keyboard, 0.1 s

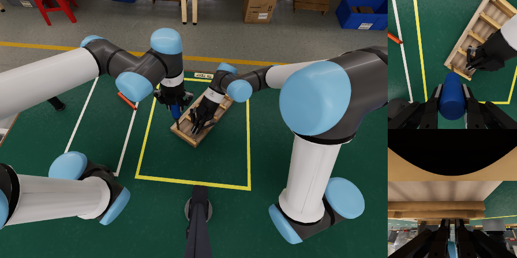R 10 805 427, -44 70 -56, 79 0 -62, 8. L -68 632 431, 0 100 0, 99 0 -10, 35. Camera 845, 0 88 47, 100 0 0

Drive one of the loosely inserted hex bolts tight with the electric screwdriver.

L> x15
